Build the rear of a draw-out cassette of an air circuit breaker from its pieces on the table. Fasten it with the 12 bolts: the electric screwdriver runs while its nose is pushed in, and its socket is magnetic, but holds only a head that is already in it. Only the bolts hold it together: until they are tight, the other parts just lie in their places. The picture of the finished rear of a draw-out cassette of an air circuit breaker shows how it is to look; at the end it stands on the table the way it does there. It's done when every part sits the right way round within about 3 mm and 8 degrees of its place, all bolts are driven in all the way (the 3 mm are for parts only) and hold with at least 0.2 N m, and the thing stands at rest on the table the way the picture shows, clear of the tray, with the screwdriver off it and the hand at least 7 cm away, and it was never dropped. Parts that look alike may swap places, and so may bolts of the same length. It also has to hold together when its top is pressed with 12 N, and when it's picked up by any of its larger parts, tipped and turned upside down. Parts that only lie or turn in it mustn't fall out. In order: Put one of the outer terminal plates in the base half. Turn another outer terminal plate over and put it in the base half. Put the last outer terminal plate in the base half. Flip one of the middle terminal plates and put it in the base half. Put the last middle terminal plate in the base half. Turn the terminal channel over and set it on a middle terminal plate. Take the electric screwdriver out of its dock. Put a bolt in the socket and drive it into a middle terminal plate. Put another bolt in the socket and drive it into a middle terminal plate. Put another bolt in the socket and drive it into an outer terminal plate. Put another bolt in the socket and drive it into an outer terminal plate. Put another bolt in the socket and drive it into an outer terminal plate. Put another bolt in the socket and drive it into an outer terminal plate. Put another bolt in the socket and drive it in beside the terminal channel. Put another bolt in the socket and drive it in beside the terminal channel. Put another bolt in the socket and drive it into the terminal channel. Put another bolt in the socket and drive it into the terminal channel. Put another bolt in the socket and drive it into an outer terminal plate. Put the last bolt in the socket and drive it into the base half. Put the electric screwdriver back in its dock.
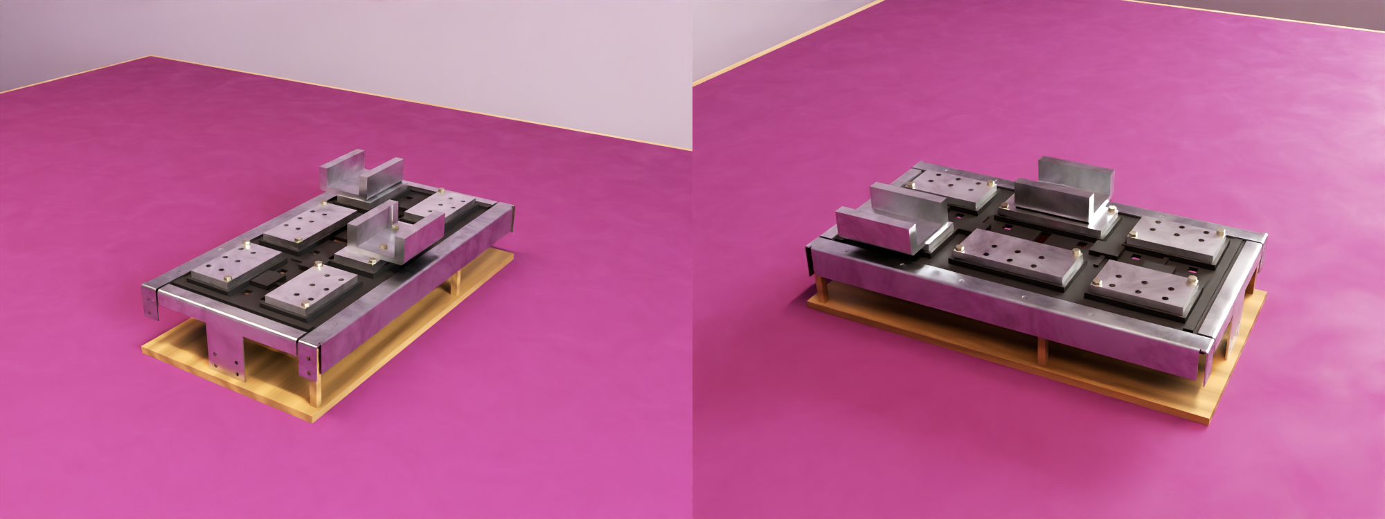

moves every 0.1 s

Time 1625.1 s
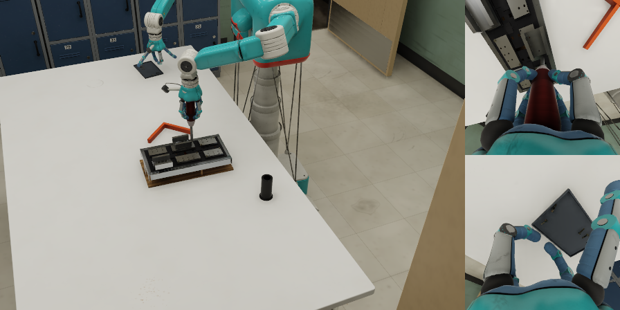C538 R411793812500600500449500586013t500487611i596500608m500513611r408500612e439717875 L463760649499600501428499569026t500521622i520500622m500481622r481500622e532684641

L501499501i462493470r538493470
L501499500i462493470m499539468r538493470
Li462493470m499539468r538493470
Li462493470m499539468r538493470
Li462493470r538493470
Li462493470r538493470
Li462493470r538493470
Li462493470r538493470
Li462493470r538493470
Li462493470r538493470
L501501500i462493470r538493470
L501503500i462493470r538493470
L501504500i462493470r538493470
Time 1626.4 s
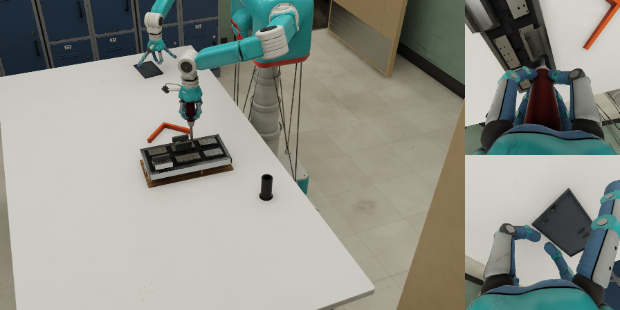C538 R411793812500600500449500586013t500487611i596500608m500513611r408500612e439717875 L463760649499600501428498569026t500521622i520500622m500481622r481500622e532684641

Li462493470m499539468r538493470
L501503500i462493470m499539468r538493470
Li462493470m499539468r538493470
Li462493470m499539468r538493470
Li462493470m499539468r538493470
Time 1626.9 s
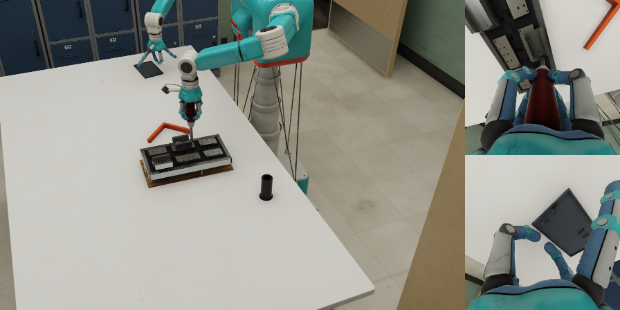C538 R411793812500600500449500586013t500487611i596500608m500513611r408500612e439717875 L463761649498600501428499569026t500521622i520500622m500481622r481500622e532684641

Li462493470m499539468r538493470e501507498
L501503500i462493470m499539468r538493470
L501505500i462493470r538493470
Li462493470r538493470
L501504500i462493470m499539469r538493470
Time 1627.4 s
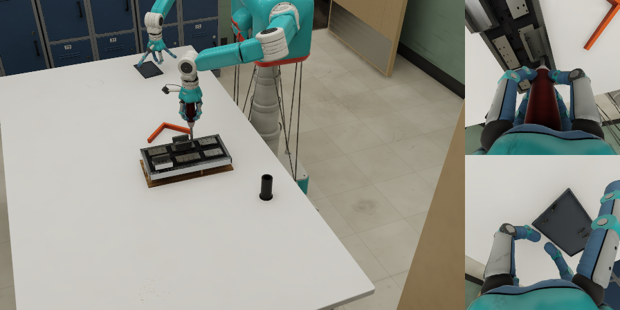C538 R411793812500600500449500586013t500487611i596500608m500513611r408500612e439717875 L463761649498600500428499569026t500521622i520500622m500481622r481500622e532686641

L501505500500500500500i462493470m499539469r538493470
Li462493470m499539469r538493470
Li462493470m499539469r538493470
Li462493470m499539469r538493470
Li462493470m499539469r538493470
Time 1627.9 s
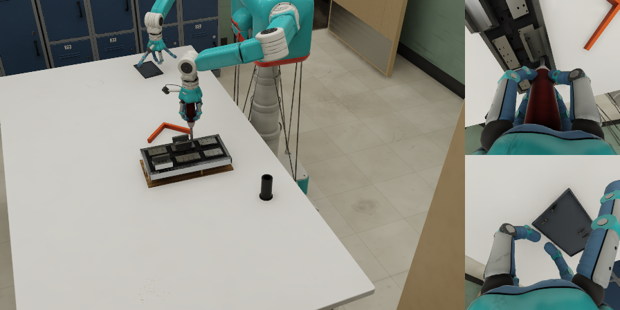C538 R411793812500600500449500586013t500487611i596500608m500513611r408500612e439717875 L463761649498600500428499569026t500521622i520500622m500481622r481500622e532686641

L501505500i462493470m499539469r538493470
Li462493470m499539469r538493470
Li462493470m499539469r538493470
Li462493470m499539469r538493470
L501505500i462493470m499539469r538493470
